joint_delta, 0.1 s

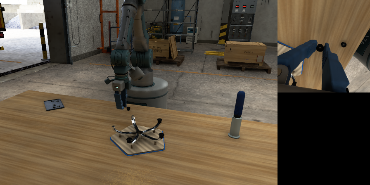R joints -3 20 126 0 39 -84, 424 19 828, -10 -1 -100, -99 6 10, 21. Torso joints 73. Base. Camera 1384 407 1265, -90 -28 -34, -31 95 1

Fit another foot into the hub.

R455521442510540465479 B500500500
